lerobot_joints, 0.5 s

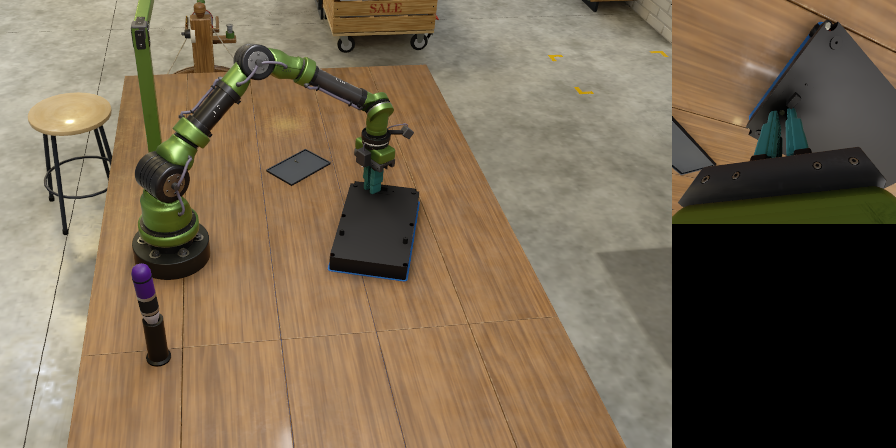R joints -36 48 -30 79 -135 -70 -10, 486 150 815, 0 0 -100, 51 -86 0, 12. Camera 143 -1389 1902, 13 78 -61, 99 -14 3
{"j1.pos": -35.9, "j2.pos": 47.6, "j3.pos": -29.9, "j4.pos": 79.4, "j5.pos": -135.4, "j6.pos": -70.4, "j7.pos": -9.6, "grip.pos": 13}

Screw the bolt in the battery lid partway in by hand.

{"j1.pos": -35.6, "j2.pos": 47.4, "j3.pos": -29.5, "j4.pos": 79.4, "j5.pos": -135.8, "j6.pos": -70.3, "j7.pos": -12.2, "grip.pos": 0}
